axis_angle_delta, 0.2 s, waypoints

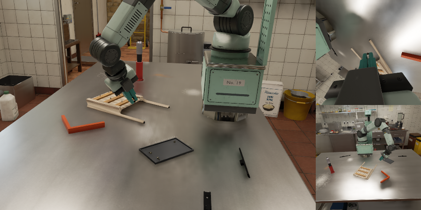R 356 216 120, -26 -51 -82, 68 51 -53, 6. Camera 167 1158 469, 9 -93 -36, -99 -11 3

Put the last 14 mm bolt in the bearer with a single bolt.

position: 2.4 -4.9 0.3; rotation: 0.82 0.56 0.14 11.7; gripper: 0.4
